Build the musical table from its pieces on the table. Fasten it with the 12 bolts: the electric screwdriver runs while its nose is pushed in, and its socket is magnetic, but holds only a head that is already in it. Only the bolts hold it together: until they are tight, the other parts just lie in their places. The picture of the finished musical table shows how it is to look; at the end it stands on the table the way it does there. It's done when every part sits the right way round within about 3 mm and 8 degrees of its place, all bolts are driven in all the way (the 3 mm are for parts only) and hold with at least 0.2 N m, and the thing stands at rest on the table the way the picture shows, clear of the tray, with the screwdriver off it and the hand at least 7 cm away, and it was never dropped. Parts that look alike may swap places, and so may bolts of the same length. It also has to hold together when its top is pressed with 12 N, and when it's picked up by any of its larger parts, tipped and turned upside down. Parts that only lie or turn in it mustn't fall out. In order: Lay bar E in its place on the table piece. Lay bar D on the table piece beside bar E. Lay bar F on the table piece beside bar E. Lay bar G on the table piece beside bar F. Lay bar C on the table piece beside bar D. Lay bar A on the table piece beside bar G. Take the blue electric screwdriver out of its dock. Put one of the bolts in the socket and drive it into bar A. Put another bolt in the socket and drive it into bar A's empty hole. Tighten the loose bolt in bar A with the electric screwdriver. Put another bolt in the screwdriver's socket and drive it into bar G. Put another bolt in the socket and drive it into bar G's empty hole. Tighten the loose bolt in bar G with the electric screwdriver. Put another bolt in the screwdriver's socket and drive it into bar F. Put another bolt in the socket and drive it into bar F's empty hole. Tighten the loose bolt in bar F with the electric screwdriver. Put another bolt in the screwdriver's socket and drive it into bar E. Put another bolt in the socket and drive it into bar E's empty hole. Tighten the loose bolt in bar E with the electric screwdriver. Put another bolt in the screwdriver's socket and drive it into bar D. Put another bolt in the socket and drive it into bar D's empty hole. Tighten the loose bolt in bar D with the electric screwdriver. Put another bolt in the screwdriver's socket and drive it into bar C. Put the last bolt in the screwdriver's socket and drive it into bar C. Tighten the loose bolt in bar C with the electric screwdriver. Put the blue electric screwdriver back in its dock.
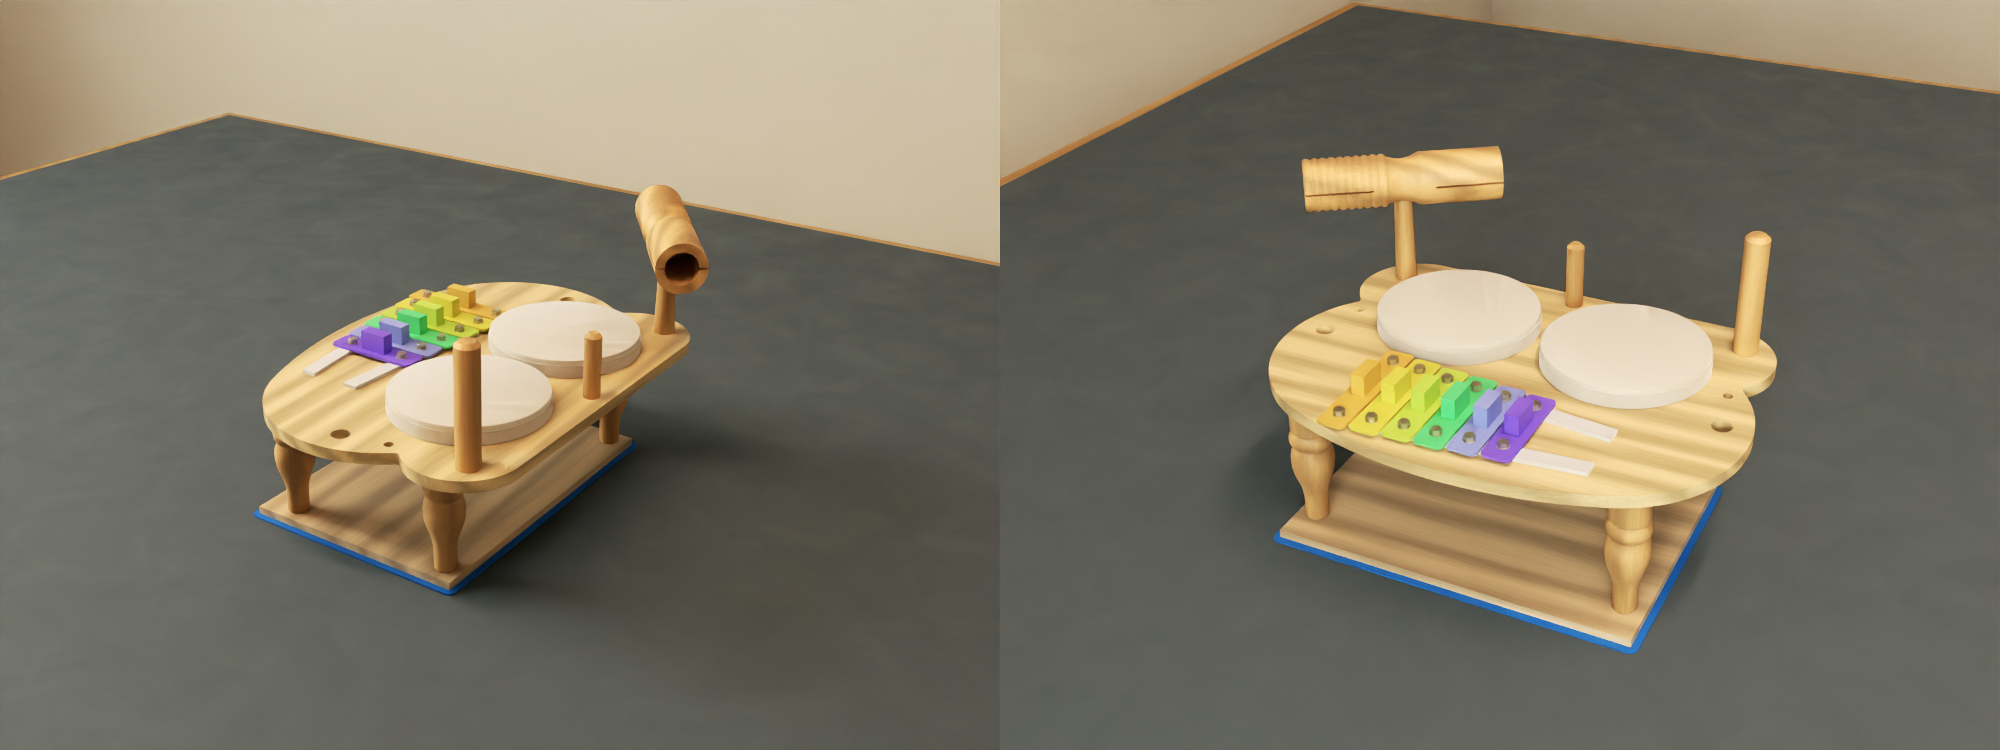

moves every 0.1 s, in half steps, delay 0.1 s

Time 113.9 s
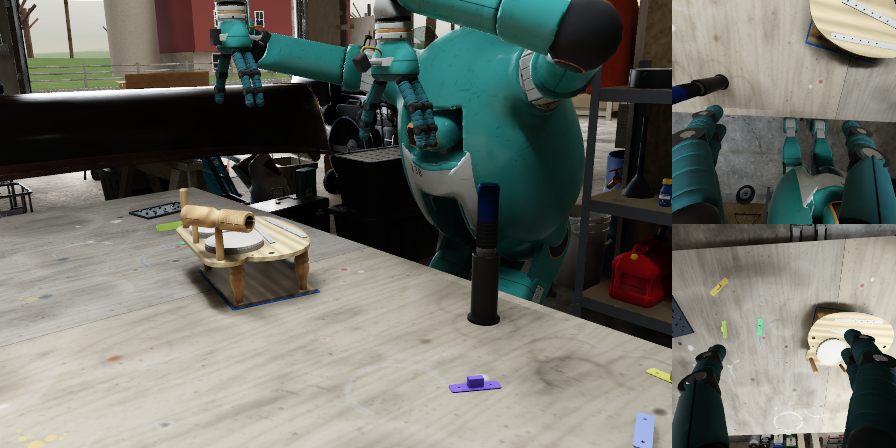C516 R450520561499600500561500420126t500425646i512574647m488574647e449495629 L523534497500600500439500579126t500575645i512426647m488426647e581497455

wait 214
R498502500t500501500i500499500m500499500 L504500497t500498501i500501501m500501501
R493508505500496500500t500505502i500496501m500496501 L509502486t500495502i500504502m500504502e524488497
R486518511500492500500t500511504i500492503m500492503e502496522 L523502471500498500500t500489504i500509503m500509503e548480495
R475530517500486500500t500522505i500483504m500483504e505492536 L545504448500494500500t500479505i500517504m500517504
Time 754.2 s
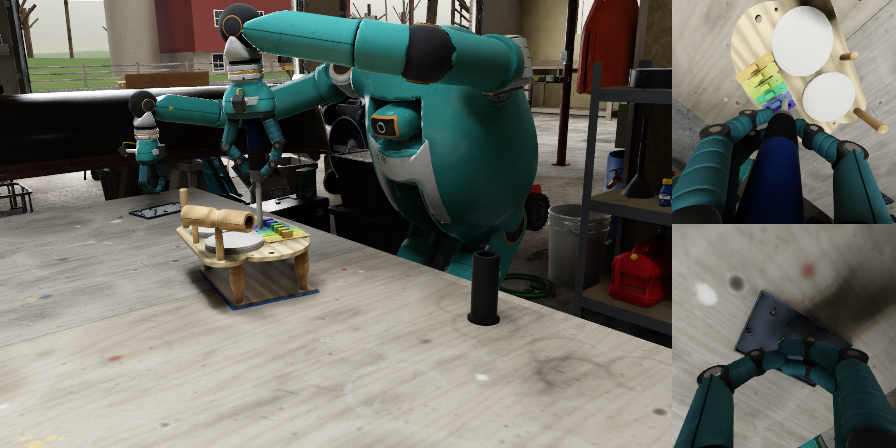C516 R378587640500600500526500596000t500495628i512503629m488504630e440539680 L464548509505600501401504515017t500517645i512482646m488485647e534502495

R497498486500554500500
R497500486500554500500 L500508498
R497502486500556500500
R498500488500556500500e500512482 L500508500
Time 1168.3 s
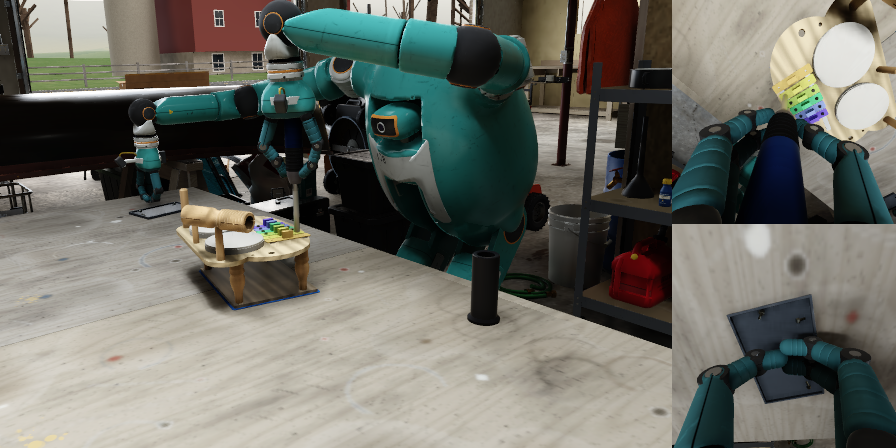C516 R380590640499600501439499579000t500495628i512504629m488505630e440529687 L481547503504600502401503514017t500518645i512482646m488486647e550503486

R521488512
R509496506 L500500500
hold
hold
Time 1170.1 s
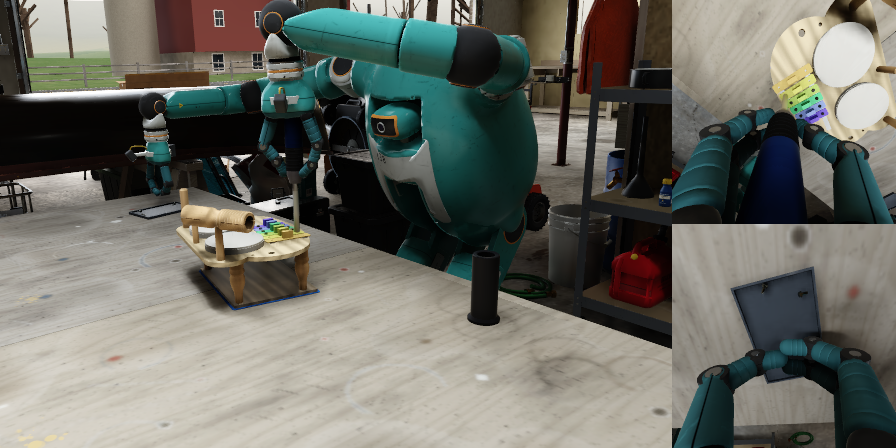C516 R384588642499600501439499579000t500495628i512504629m488505630e441528690 L481547503504600502401503515017t500518645i512482646m488485647e551503486

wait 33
Lt500473486
hold
hold
hold
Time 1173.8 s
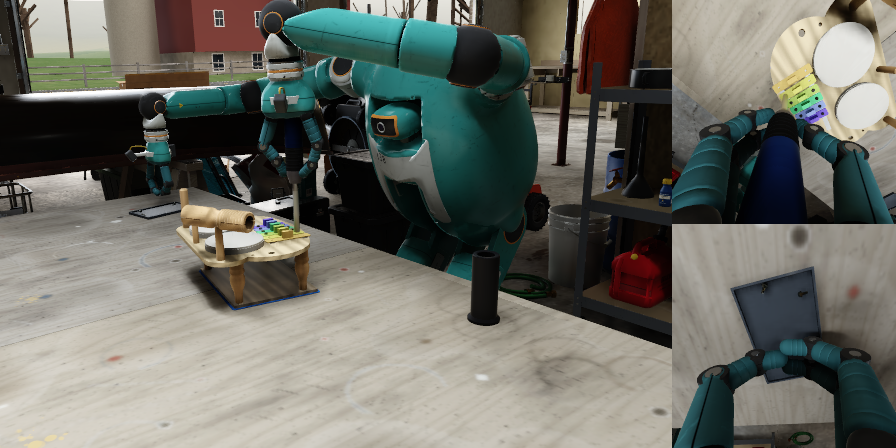C516 R384588642499600501439499579000t500495628i512504629m488505630e441528690 L481547503504600502401503515017t500518645i512482646m488485647e550503486

hold
hold
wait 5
R482500503
R457502509t500497500i500503500m500503500
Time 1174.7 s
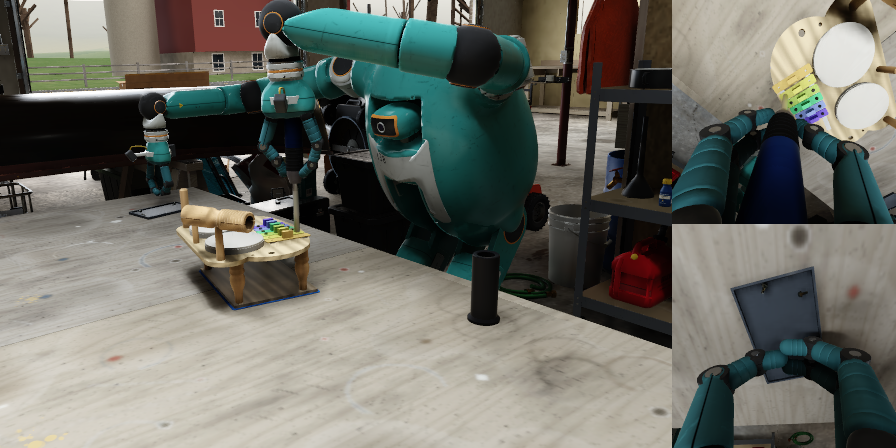C516 R383588642499600501439499579000t500495628i512504629m488505630e441528689 L481547503504600502401503515017t500518645i512482646m488485647e550503486

R459502508t500494501i500506501m500506501
R480502504t500493501i500507501
R496500503500500500500
R500500500m500502500
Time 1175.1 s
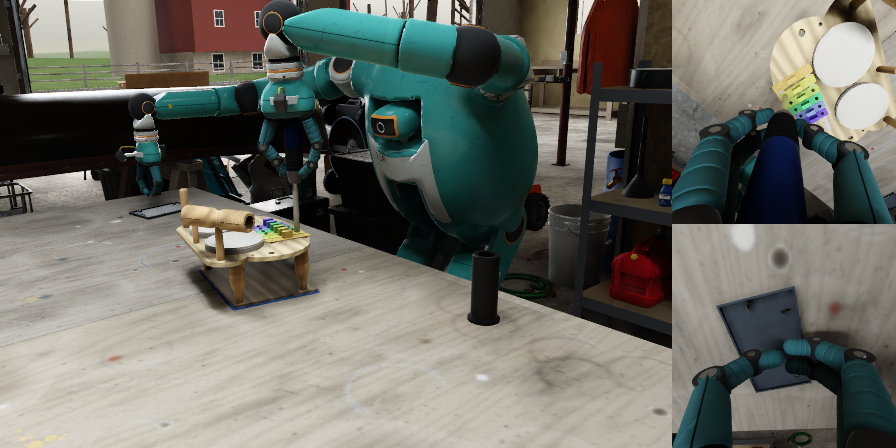C516 R377588644500600501439499579004t500489629i512510630m488510631e439528685 L481547503504600502401503515017t500518645i512482646m488485647e550503486

hold
hold
Lm500514495
hold
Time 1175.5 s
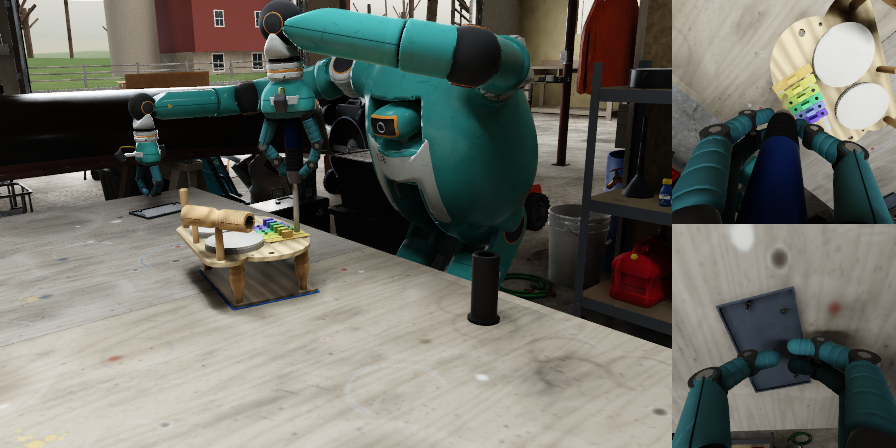C516 R377588644500600501439500579006t500488629i512512630m488511631e439528685 L481547503504600502401503515017t500518645i512482646m488485647e550503486

hold
hold
hold
hold
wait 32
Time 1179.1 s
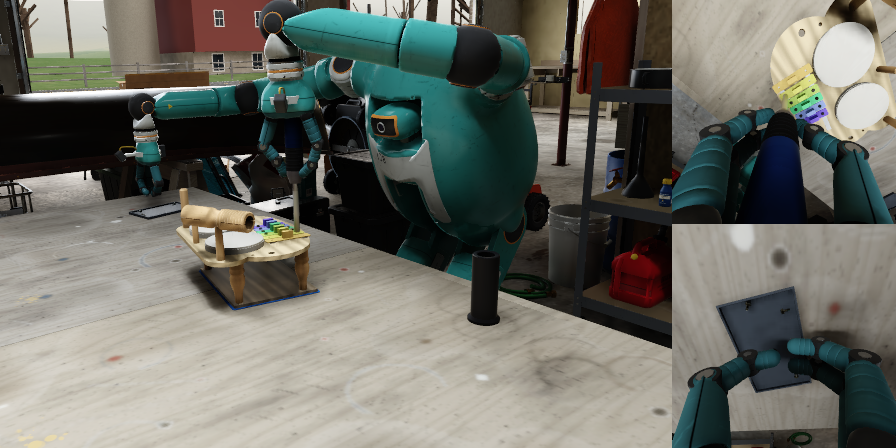C516 R377588644500600501439500579006t500488629i512512630m488511631e439528685 L481547503504600502401503515017t500518645i512482646m488485647e550503486

hold
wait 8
R500498500500496500500
R498496500500488500500
R493494504500472500500
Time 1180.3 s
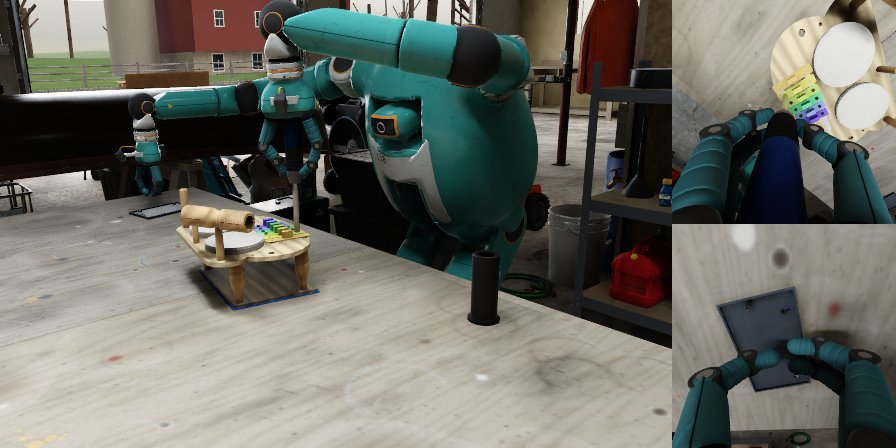C516 R377588644500600501436500577006t500488629i512512630m488511631e439528685 L481547503504600502401503515017t500518645i512482646m488485647e550503486

R487492507500452500500
R482492510500436500500
R476496513500426500500
R472502514500424500500
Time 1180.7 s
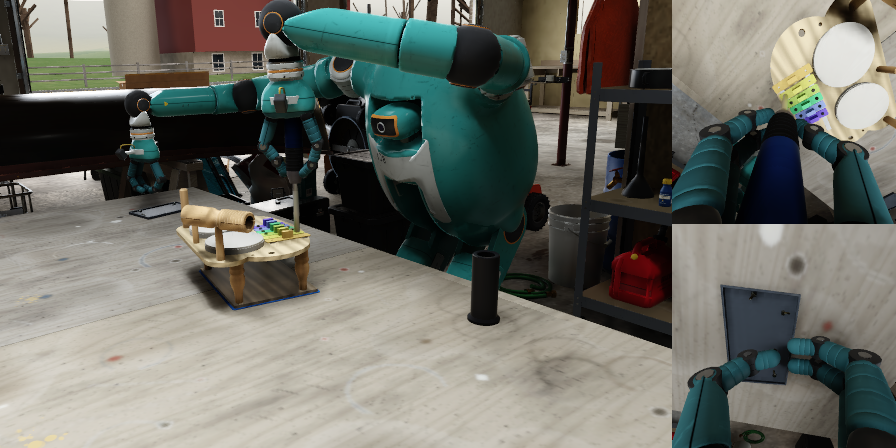C516 R373586646500600501409500541006t500488629i512512630m488511631e437526682 L481547503504600502401503515017t500518645i512482646m488485647e550503486

R474508511500426500500
R479510506500434500500
R489510504500452502500
R496508503500470502500
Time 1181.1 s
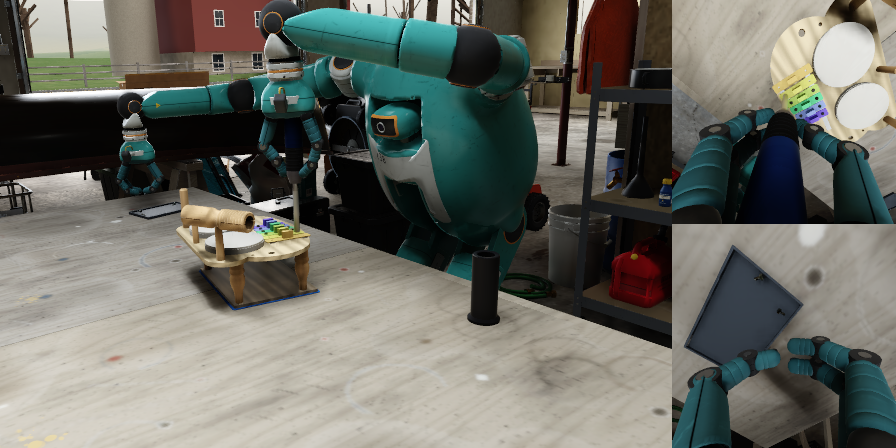C516 R368588647500600501400500495006t500488629i512512630m488511631e436526678 L481547503504600502401503515017t500518645i512482646m488485647e551503486

R500504502500486500500 Lm500515494
hold
hold
hold
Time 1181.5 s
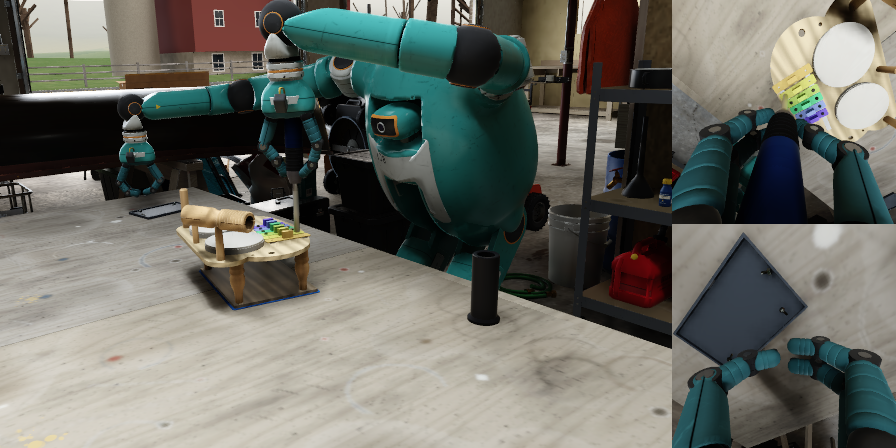C516 R368589648500600501401500488006t500488629i512512630m488511631e436526678 L481547503504600502401503515017t500518645i512482646m488485647e550503486

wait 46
R499504496
R498508492
R499516484
R499524476
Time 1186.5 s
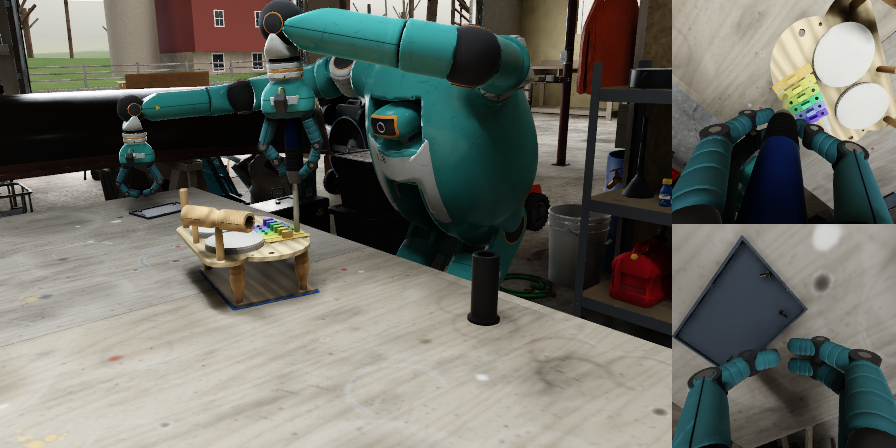C516 R368590646500600501401500488006t500488629i512512630m488511631e436527677 L481547503504600502401503515017t500518645i512482646m488485647e550503486

R501528473
R499528476
R499522484
R498516492
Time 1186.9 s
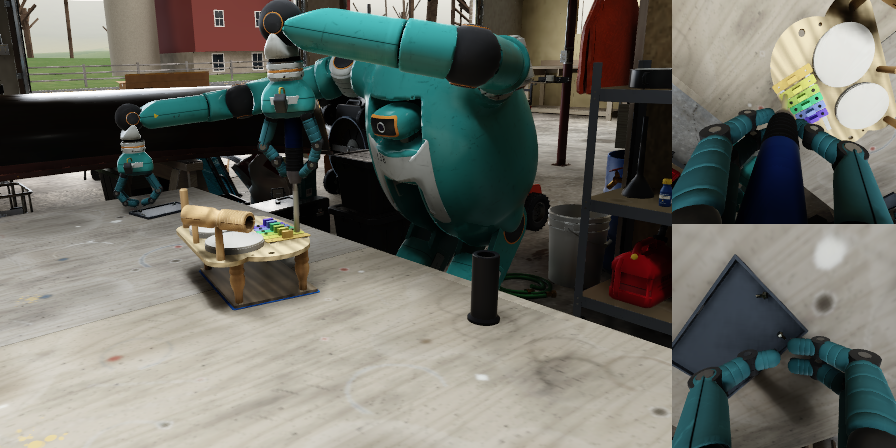C516 R368596641500600501401500488006t500488629i512512630m488511631e435530672 L481547503504600502401503515017t500518645i512482646m488485647e550503486

R500512500
hold
R502504502
R500504500
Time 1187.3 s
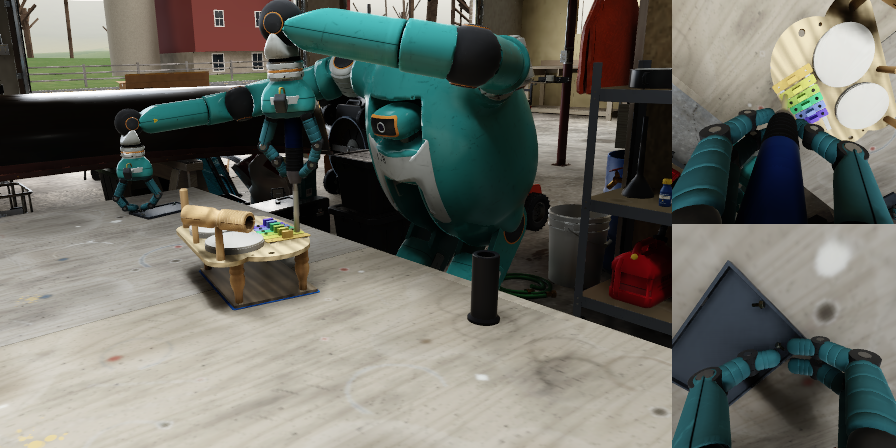C516 R368598641500600501401500488006t500488629i512511630m488511631e435531672 L481547503504600502401503515017t500518645i512482646m488485647e551503486

Ri500501501
hold
Ri500501502
hold
Ri500502502
Ri500502502
hold
Ri500503503
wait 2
R502504500
R504504499
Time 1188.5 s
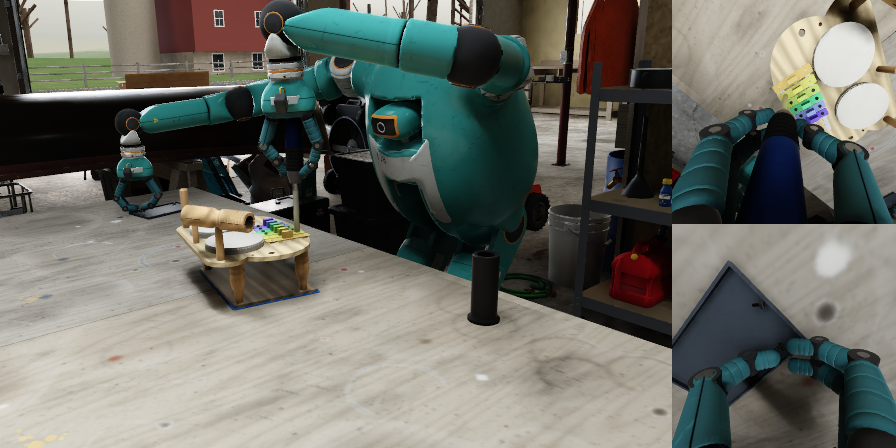C516 R368597640499600501401499488006t500487629i512511631m488511631e435531672 L481547503504600502401503515017t500518645i512482646m488486647e551503486

Ri500503502e504510501
R502504500i500503502
hold
hold
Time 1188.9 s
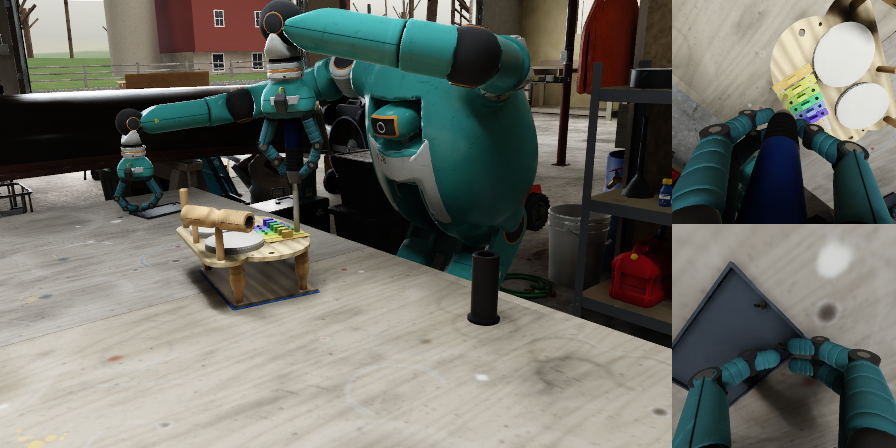C516 R368597640499600501401499488007t500488629i512511631m488512631e436532672 L481547503504600502401503515017t500518645i512482646m488486647e551503486

Rt500505500i500495500
hold
Ri500494500
Rt500504500i500496500
Rt500499499i500500499m500498499
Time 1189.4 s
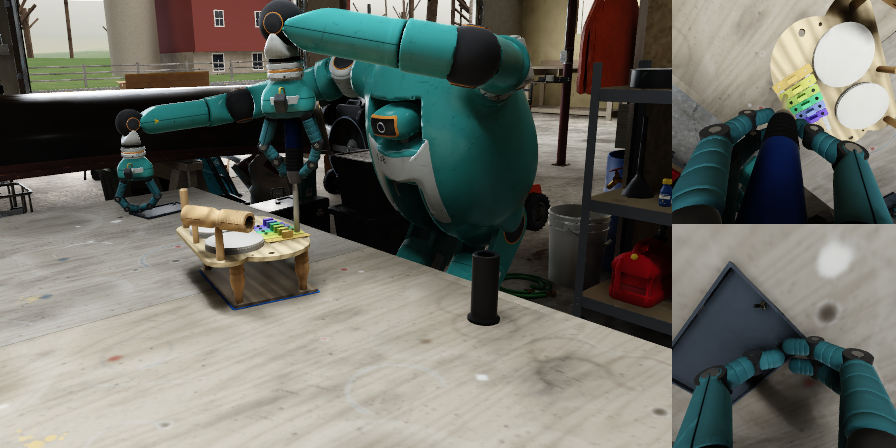C516 R368598640499600501401499488000t500493629i512506631m488512631e436532672 L481547503504600502401503515017t500518645i512482646m488486647e551503486

Rt500500499i500499499m500497499
Ri500500499
Rt500502499i500499499m500496498
Ri500499500
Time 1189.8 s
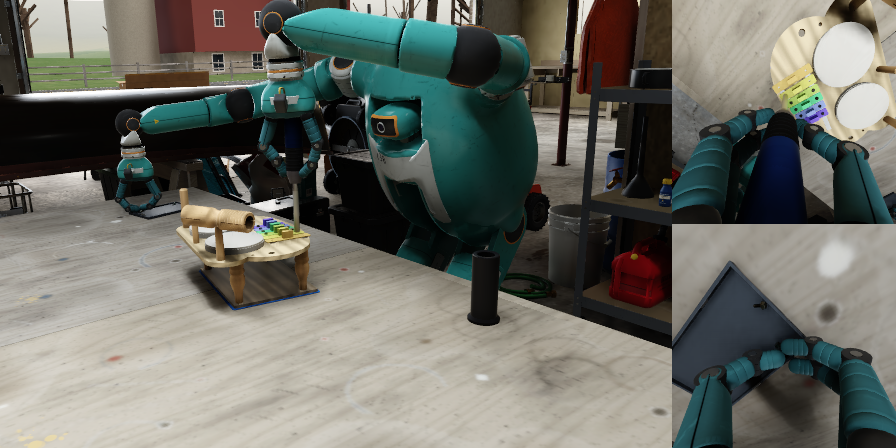C516 R368598640500600501401500488000t500493628i512505629m488512631e436532672 L481547503504600502401503514017t500518645i512482646m488485647e550503486

hold
R502498500m500496499
R502492500
R502484498
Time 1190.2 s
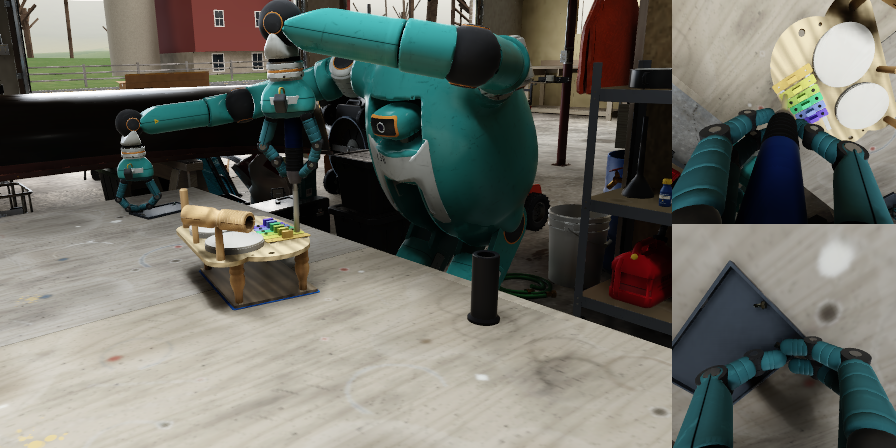C516 R368597641500600501401500488000t500494628i512505630m488511632e436532672 L481547503504600502401504515017t500518645i512482646m488485647e550503486

R500476498
R500474498i500499500
R500476502t500501500
R500484502
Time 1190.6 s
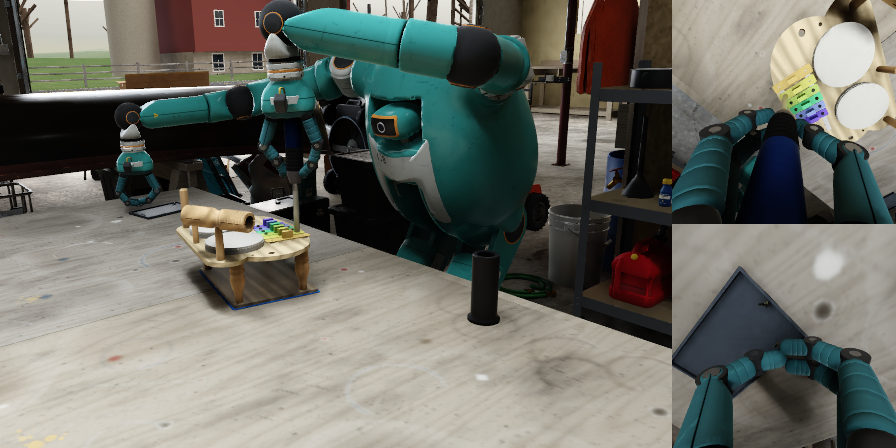C516 R368592641500600501401500489000t500494628i512504630m488508630e435530673 L481547503504600502401503515017t500518645i512482646m488485647e550503486

hold
Ri500499500m500499500
hold
Rt500501499
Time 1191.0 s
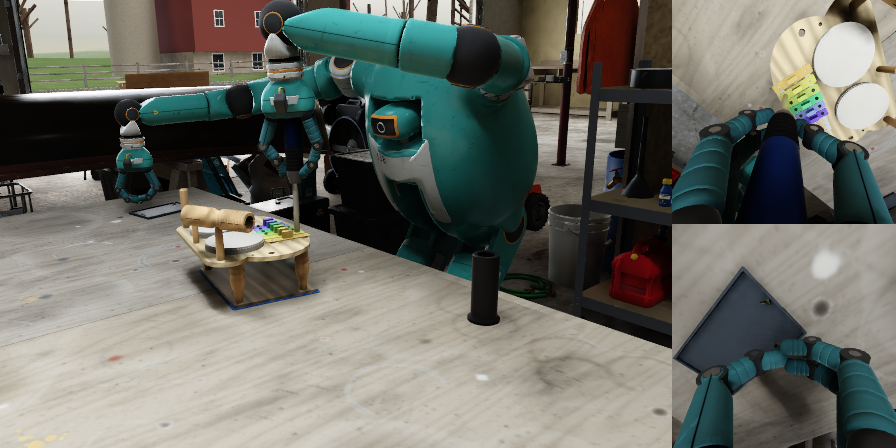C516 R368592641500600501401500489000t500494628i512504630m488507630e435529673 L481547503504600502401503515017t500518645i512482646m488485647e550503486

Rt500502499
Ri500498499
hold
hold
